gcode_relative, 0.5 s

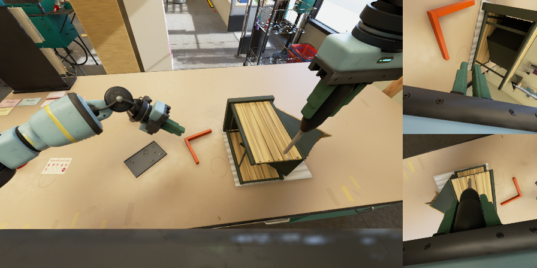R 392 -222 369, 1 1 -100, -12 99 0, 36. L 521 75 146, -1 -76 -65, 3 -65 76, 10. Base. Head 0 52. Camera 178 0 569, 62 0 -79, 0 -100 0

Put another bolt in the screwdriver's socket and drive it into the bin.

T1 G91 G1 X0.0 Y0.0 Z0.0 A0.0 B0.0 C0.0 S25.9
T2 G91 G1 X0.7 Y33.4 Z-20.6 A21.1 B17.8 C31.0 S10.2
